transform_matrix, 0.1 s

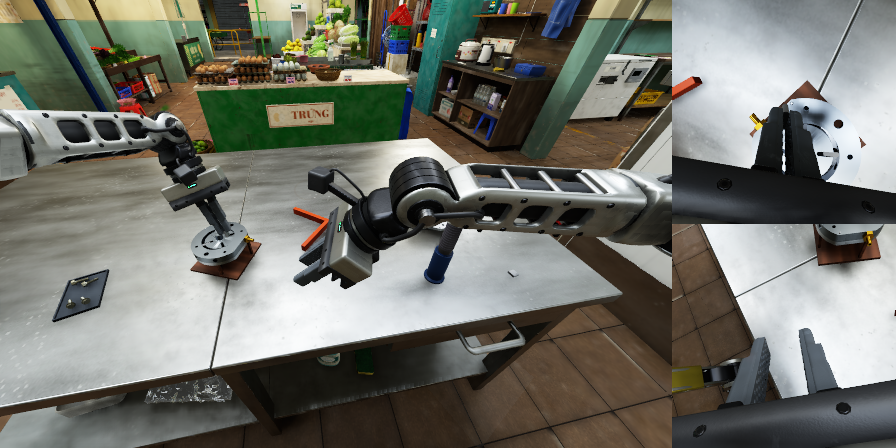R 370 48 184, 11 66 -74, 99 -11 5, 28. L 530 252 130, -21 -32 -92, -36 90 -24, 5. Base. Head 0 40. Camera 125 0 480, 77 0 -64, 0 -100 0
right matrix: 0.051 0.992 0.115 0.370 0.741 -0.115 0.662 0.048 0.670 0.051 -0.741 0.184; gripper: 0.028
left matrix: -0.911 -0.356 -0.206 0.530 -0.281 0.904 -0.323 0.252 0.301 -0.236 -0.924 0.130; gripper: 0.005
base: 0.000 0.000 0.000
head: 0.002 0.699

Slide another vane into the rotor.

right matrix: 0.019 0.995 0.099 0.339 0.785 -0.076 0.615 0.016 0.619 0.066 -0.782 0.196
left matrix: -0.839 -0.490 -0.236 0.540 -0.452 0.869 -0.198 0.271 0.302 -0.060 -0.951 0.116; gripper: 0.000
